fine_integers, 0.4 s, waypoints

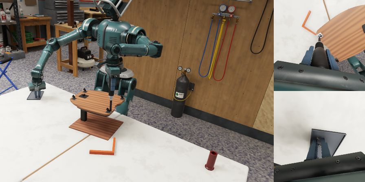R 483 -358 17, -10 -22 -97, 91 -42 0, 12. L 539 372 336, 0 1 -100, -60 -80 -1, 35. Base. Camera 1405 1003 808, -80 -44 -41, -52 85 10
48254,-35849,1708,25204,16100,-3091,1188,53890,37231,33574,-29706,9840,22,3457,0,0,0

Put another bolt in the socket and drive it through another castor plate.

48285,-35841,1525,25199,16110,-3089,6,53898,37261,33153,-29684,9985,-39,2038,-6,-31,0
